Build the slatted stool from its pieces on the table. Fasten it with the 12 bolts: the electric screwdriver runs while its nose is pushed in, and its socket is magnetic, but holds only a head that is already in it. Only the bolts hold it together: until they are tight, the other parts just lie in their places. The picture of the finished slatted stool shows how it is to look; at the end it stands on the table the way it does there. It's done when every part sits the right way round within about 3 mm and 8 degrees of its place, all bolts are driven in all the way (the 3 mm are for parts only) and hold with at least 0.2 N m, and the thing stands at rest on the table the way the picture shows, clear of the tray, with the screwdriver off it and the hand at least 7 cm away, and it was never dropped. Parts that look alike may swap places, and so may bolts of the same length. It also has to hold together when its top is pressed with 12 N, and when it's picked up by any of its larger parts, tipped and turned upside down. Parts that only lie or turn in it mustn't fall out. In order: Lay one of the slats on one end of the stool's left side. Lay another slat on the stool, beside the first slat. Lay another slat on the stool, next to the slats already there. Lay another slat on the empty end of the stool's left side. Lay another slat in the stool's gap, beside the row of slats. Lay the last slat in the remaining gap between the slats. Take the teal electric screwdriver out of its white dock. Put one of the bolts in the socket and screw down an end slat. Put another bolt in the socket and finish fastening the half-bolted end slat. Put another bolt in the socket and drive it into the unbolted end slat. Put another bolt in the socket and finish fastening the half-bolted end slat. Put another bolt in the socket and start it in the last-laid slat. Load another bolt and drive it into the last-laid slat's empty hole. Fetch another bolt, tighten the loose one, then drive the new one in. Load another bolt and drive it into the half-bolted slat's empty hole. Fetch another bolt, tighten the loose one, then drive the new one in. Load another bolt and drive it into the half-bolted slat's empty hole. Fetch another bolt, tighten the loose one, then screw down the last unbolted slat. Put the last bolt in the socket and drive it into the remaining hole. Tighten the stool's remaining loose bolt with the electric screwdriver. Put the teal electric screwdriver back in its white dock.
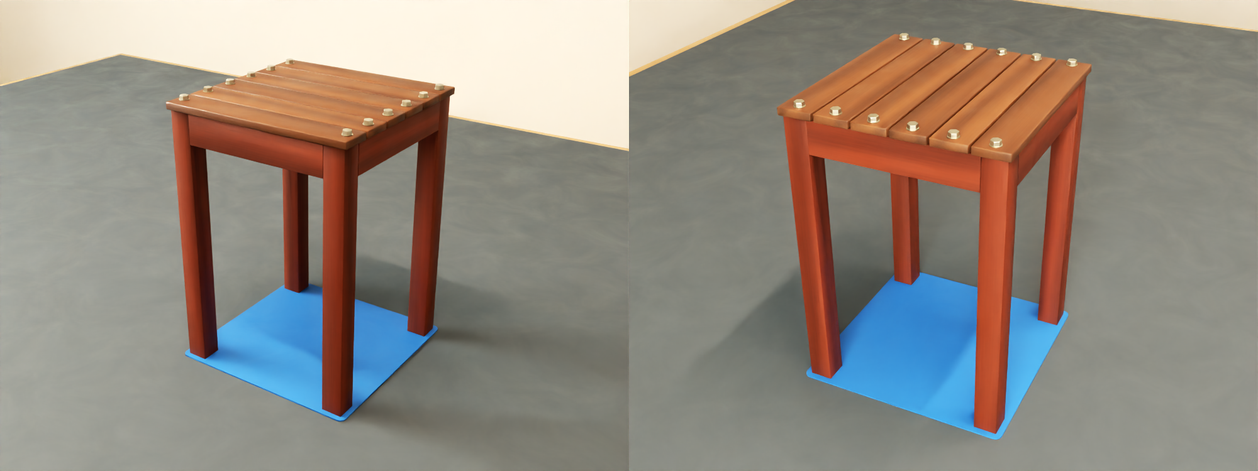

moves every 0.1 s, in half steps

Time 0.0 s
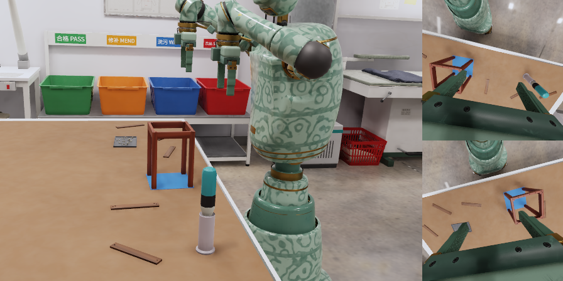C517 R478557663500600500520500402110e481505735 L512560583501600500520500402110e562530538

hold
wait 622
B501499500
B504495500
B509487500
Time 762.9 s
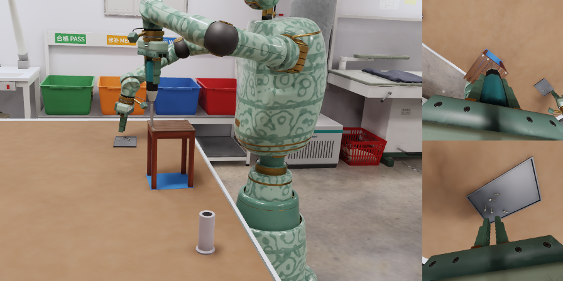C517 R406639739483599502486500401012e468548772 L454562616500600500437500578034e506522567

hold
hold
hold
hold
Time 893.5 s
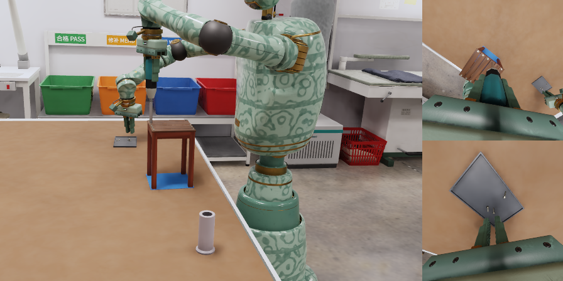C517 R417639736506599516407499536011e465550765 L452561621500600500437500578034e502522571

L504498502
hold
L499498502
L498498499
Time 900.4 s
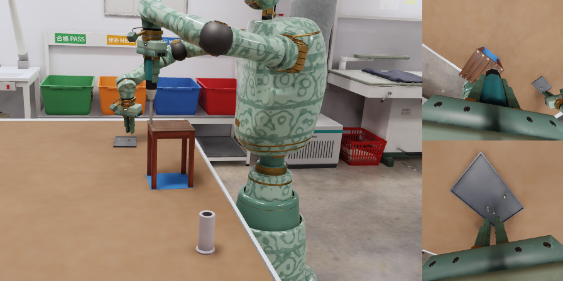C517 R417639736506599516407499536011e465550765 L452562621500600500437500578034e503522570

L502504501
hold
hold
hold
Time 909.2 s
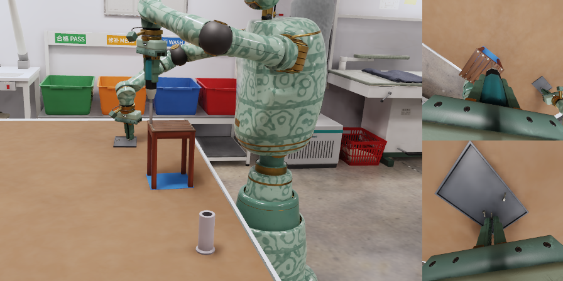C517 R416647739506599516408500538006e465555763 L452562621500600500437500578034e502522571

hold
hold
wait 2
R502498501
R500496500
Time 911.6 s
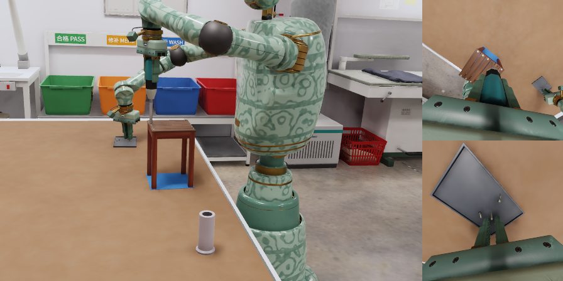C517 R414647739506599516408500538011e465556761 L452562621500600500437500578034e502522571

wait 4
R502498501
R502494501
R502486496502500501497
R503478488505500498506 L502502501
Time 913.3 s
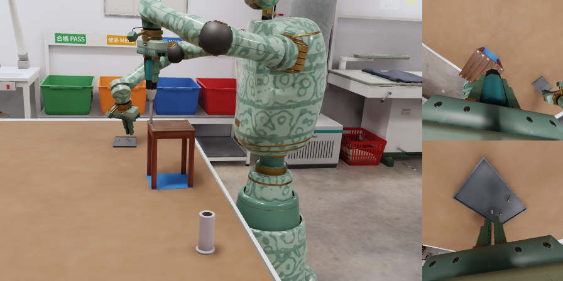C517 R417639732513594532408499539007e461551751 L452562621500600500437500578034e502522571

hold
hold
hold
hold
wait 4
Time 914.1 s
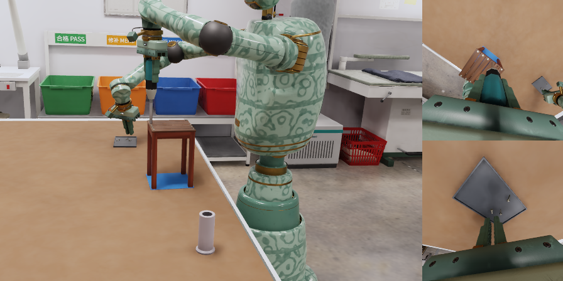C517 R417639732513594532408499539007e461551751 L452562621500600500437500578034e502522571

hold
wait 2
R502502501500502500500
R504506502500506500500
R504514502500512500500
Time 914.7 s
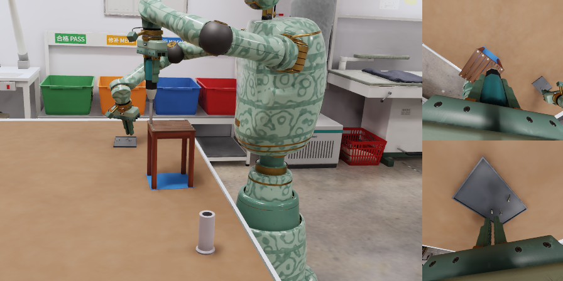C517 R417640733514594531409499541007e461552751 L452562621500600500437500578034e502522571

R505518504500516500500
R504520506500516500500
R504520506500514500500
R505518504500510500500
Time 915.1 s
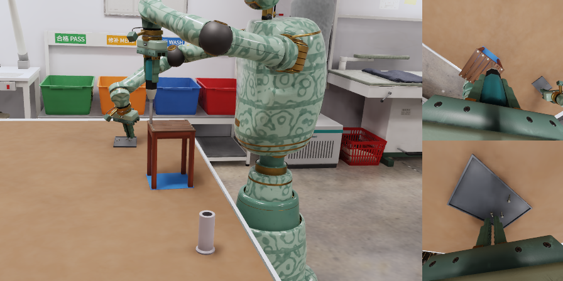C517 R418644734517594530414500551007e462555749 L452562621500600500437500578034e502522571

R505516504500506500500
R503510503
R503508503
hold
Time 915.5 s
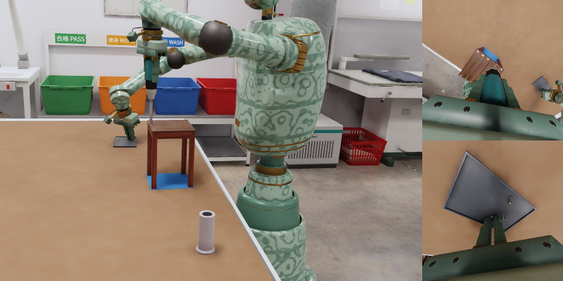C517 R419647734518594529415500553007e462557749 L452562621500600500437500578034e502522571

hold
R500500500499500502493
hold
R502500501500500500500
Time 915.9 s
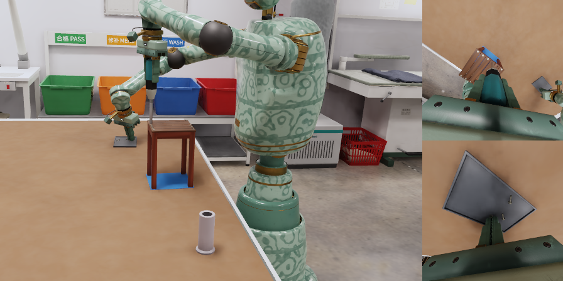C517 R419647734517594529415499553001e462557749 L452562621500600500437500578034e502522571

hold
hold
hold
hold
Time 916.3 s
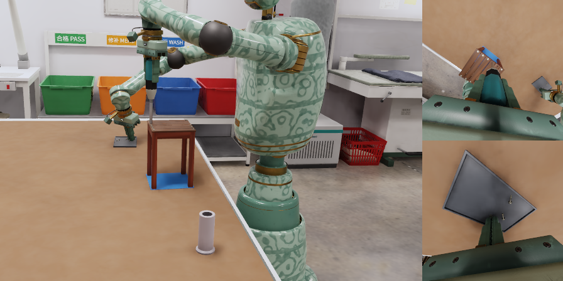C517 R419647734518594529415499553002e462557749 L452562621500600500437500578034e502522571

R500500500
hold
hold
hold
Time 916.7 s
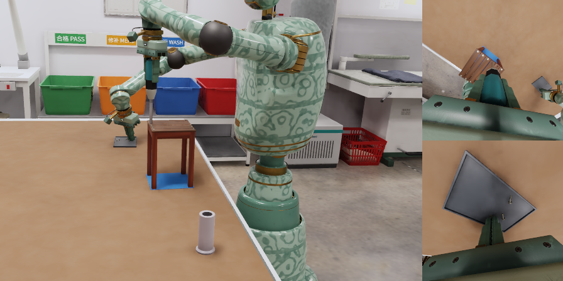C517 R419647734518594529415500553002e462557749 L452562621500600500437500578034e502522571

hold
hold
hold
hold
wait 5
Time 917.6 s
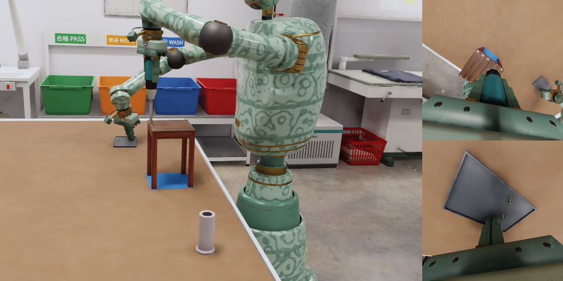C517 R419647734518594529415499553002e462557749 L452562621500600500437500578034e502522571

hold
hold
hold
hold
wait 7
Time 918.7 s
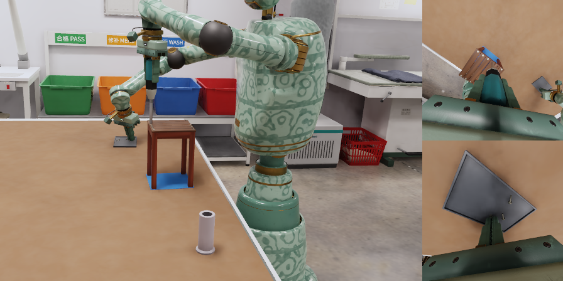C517 R419647734518594529415499553002e462557749 L452562621500600500437500578034e502522571

hold
hold
hold
hold
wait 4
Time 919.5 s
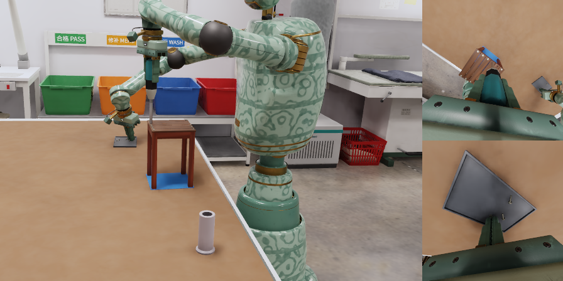C517 R419647734518594529415499553002e462557749 L452562621500600500437500578034e502522571

hold
hold
hold
hold
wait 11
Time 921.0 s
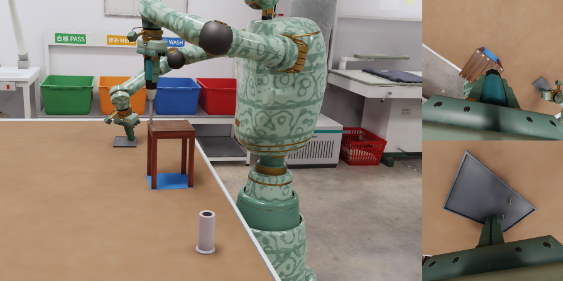C517 R419647734518594529415499553002e462557749 L452562621500600500437500578034e502522571

hold
hold
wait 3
R500492500
R499482497
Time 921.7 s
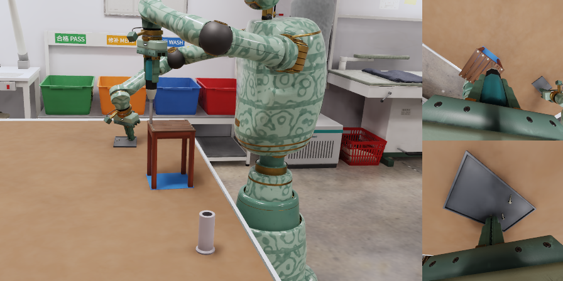C517 R418646734518594529415499553002e462557749 L452562621500600500437500578034e502522571

R497464492
R499448487496498500500
R507438470489496500500
R516436455481494498500
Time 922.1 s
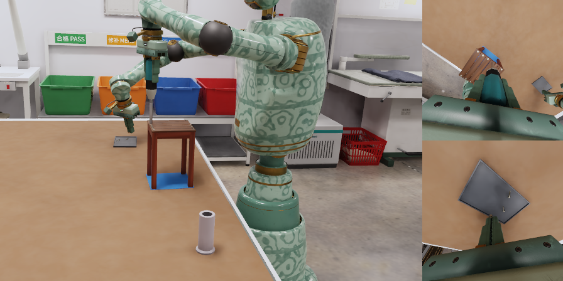C517 R419635730517596525414502551002e461550753 L452562621500600500437500578034e502522571

R526440433472492498500
R532444418465490500500
R540448411461488500500
R541446409459486499500
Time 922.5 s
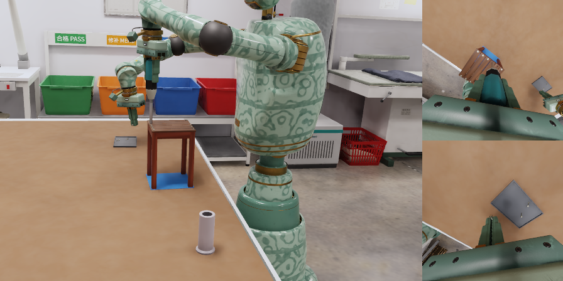C517 R426624713515599502410513542002e463544761 L452562621500600500437500578034e502522571

R538446405460486502500
R534446406459488503500
R533448407458488505500
R534446410460488506500
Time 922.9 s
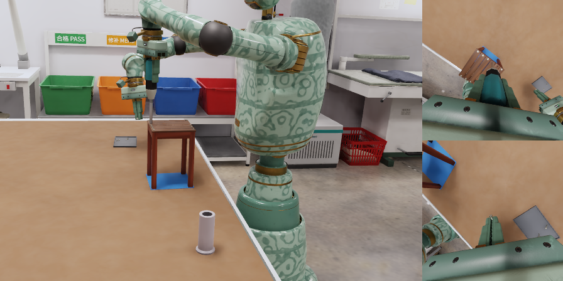C517 R433613693513596475406520529002e464544766 L452562621500600500437500578034e502522571

R534444410459486508500
R537444409459488508500
R537444409460488511500
R536442406460490511500
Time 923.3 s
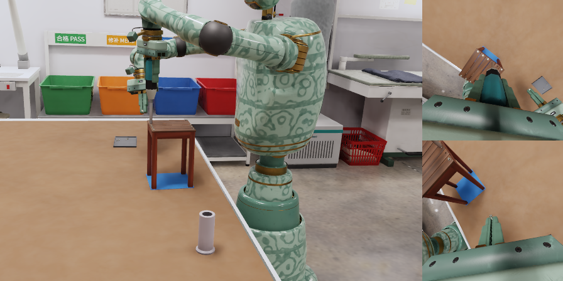C517 R440601675510587451403519514002e465546767 L452562621500600500437500578034e502522571

R538444405459490512500
R539448404459490512500
R541462404460490515500
R539476404460492515500
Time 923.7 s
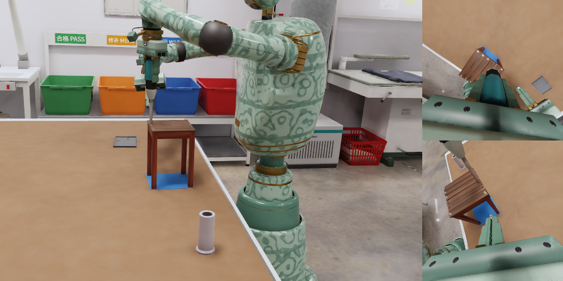C517 R448592655507571430401512503002e465551764 L452562621500600500437500578034e502522571

R537490403461494518500
R534502406464494517500
R530514419469496515500
R523522438475498511500
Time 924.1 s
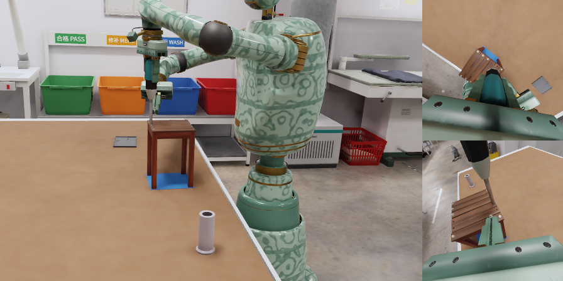C517 R455592637503554416400501497002e465562756 L452562621500600500437500578034e502522571

R516526464
R508524482495500502500
R503518493497500501500
R502510496
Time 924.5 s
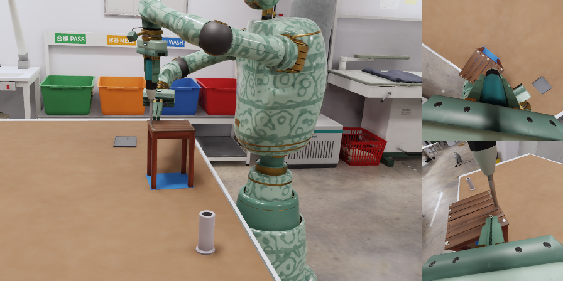C517 R456596633502549413400499497002e467568752 L452562621500600500437500578034e502522571

hold
hold
hold
hold
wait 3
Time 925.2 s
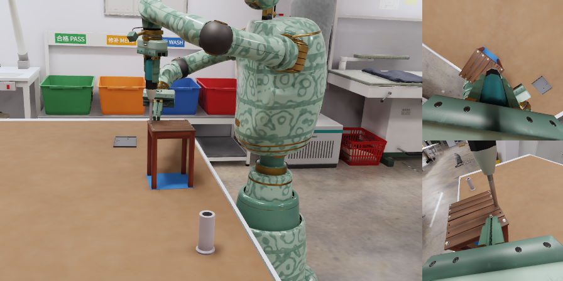C517 R456596633502549413400499497002e467568753 L452562621500600500437500578034e502522571

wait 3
L500500500
L500494500
L502484501
L502472501
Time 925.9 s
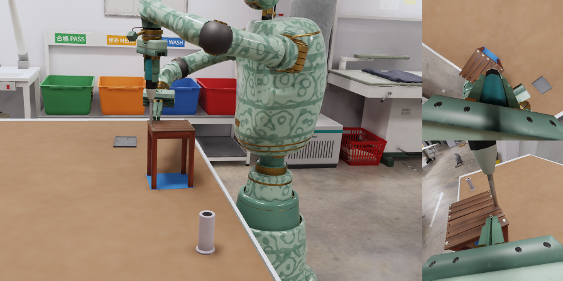C517 R456596633502549413400499497002e467568753 L452561621500600500437500578034e502522571

L502458501
R500502500 L499452502499502502500
R499494502 L496454514499514502500
R498484505502498501500 L495464535500532500500
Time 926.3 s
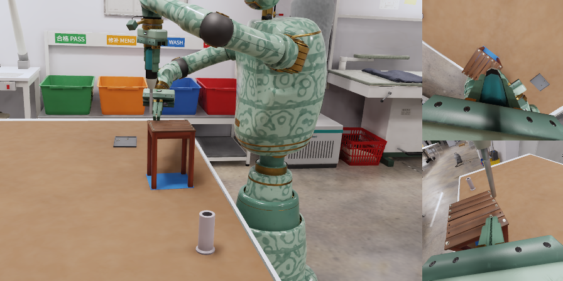C517 R456596633502550413400499497002e467568753 L452553622500600500440500580034e502516573

R495482522500494500500 L497476560500552500500
R491490540500490500500 L496488582500572500500
R483502558500484500500 L496494592500582500500
R476514568500480500500 L495494594500582500500
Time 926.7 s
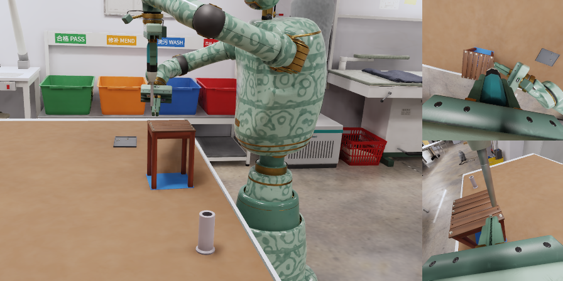C517 R454594641508550414400499490002e467565758 L451550638501600500484500599034e497511584

R478518563500482500500 L496494577501570503500
R486512546500486500500 L499496556502550501500
R495506526 L499496530502528501500
R498502510500496500500
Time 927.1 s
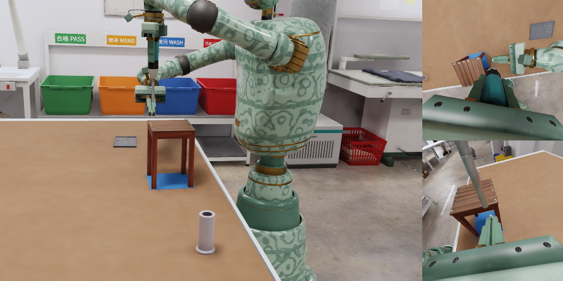C517 R450597651517550415402499480002e470566764 L450550651501600500522500598034e493509594

L502498501
L503498499500500500500
hold
hold
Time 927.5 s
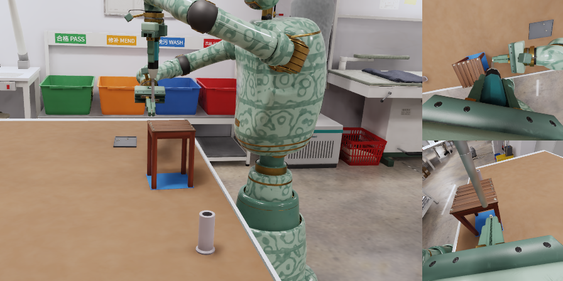C517 R450597651518550415402499479002e470566764 L450550651500600500523500597034e493509594

hold
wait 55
L502506501
L499518502
L497528501
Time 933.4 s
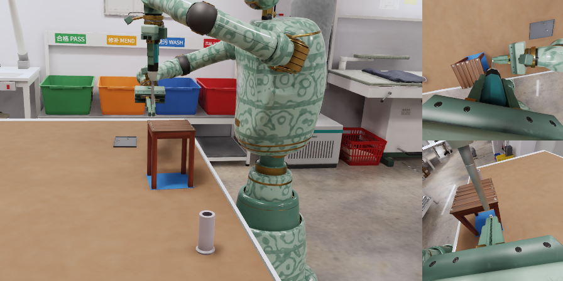C517 R450597651517550415402499479002e470566764 L450552651500600500523500597034e493510594

L499530502
L502522501
R502498501 L502510501
hold
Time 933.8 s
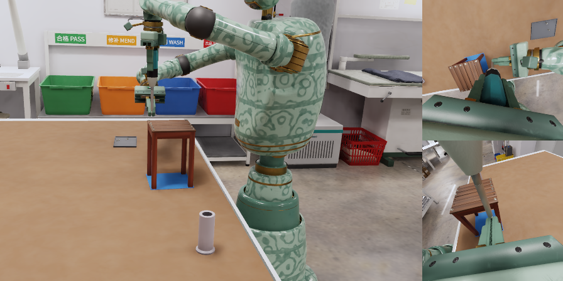C517 R450597651517550415402499479002e470566764 L450557651500600500523500597034e492513593

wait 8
L500498500
L498498499
L501498498
L503498497
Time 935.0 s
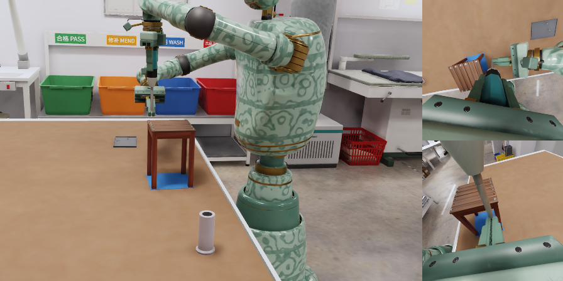C517 R450597651517550415402499479002e470566764 L449557651501600500523500597034e492513593

hold
hold
L504498502
L503498503
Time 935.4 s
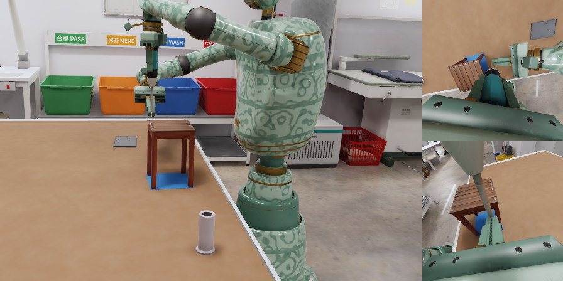C517 R450597651518550415402499479002e470566764 L450557651500600500523500597034e492514592

L503498503
L501498503
L499498502
L498498499
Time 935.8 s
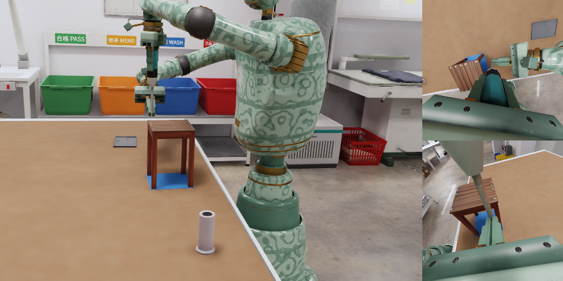C517 R450597651518550415402499479002e470566764 L450557651500600499523500597034e492513593

L501498498
L503500499500492500500
L503500499499470502500
L502500501499448502500e496518498
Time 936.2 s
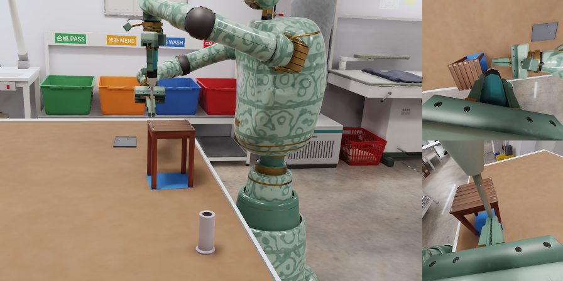C517 R450597651517550415402499479002e470566764 L450557651500600500514500599034e492514593

L502500501500440500500
R502496501 L502500501500446500500
L502500501500468500500
L502500501
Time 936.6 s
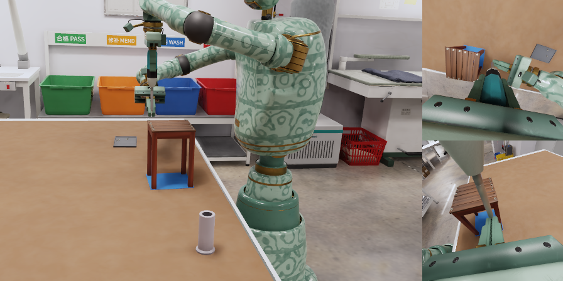C517 R450597651518550415402499479002e470566764 L449557651500600500478500598034e491517593

hold
hold
hold
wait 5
L502500501500488500500
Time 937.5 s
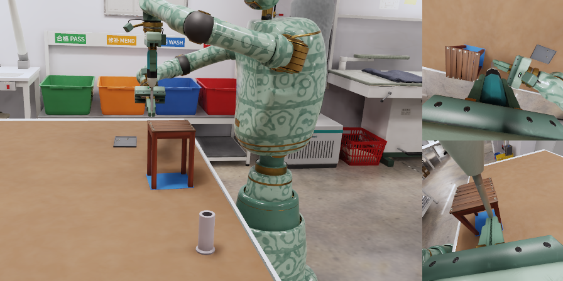C517 R450597651517550415402499479002e470566764 L449557651501600500477500597034e491516593

L502498501500464500500
L502498501500446500500
L503498499500438500500
L503498499502450501500
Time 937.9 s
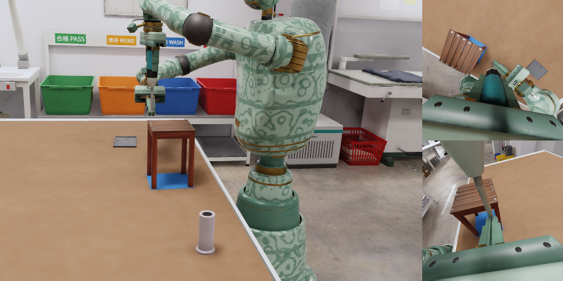C517 R450597651518550415402499479001e470566764 L449557651500600500443500582034e491518593

L503498499500474500500
L502496501500492500500
hold
hold
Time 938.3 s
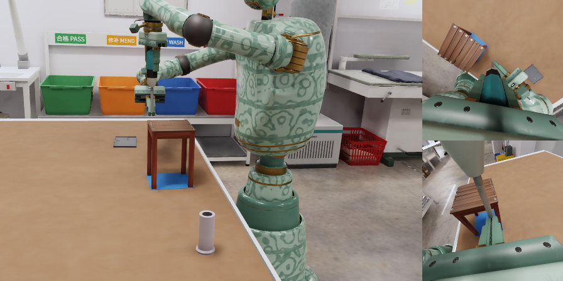C517 R450597651517550415402499479002e470566764 L449557651500600500437500578034e490519593

hold
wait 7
R502500501500500500514
R502500501500500500507
hold
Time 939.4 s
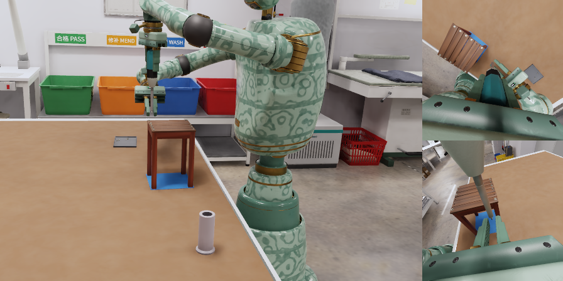C517 R450597651518550415402499479016e470566764 L449557651500600500437500578034e490519593

hold
hold
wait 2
R499498508501502498500 L503494499
R495500520506508492500 L508488497
